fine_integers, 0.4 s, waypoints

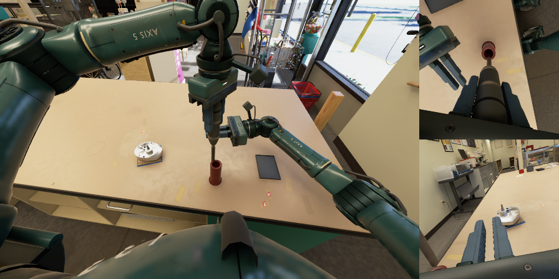R 497 66 150, -22 97 -6, 97 22 0, 12. L 410 42 263, -1 0 -100, -86 50 0, 32. Base. Camera 111 11 490, 72 10 -69, 14 -99 0
49682,6596,14971,-10821,-13548,-10146,1191,40980,4157,26271,15610,-27195,-25,3197,0,0,0

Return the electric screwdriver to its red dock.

49680,6607,14950,-10799,-13547,-10149,1191,40727,3003,25727,15638,-27128,-20,2,0,19,0
